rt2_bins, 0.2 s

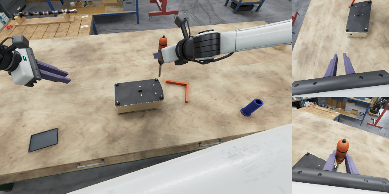R 584 -213 998, 77 14 -62, 18 -98 0, 32. L 589 191 967, 33 -42 -84, -94 -22 -26, 22. Base. Head -16 55. Camera 140 -20 1355, 56 -16 -82, -28 -96 0

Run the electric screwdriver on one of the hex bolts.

0 128 131 127 128 128 128 255 128 128 128 128 128 128 211 128 128 128 128 128
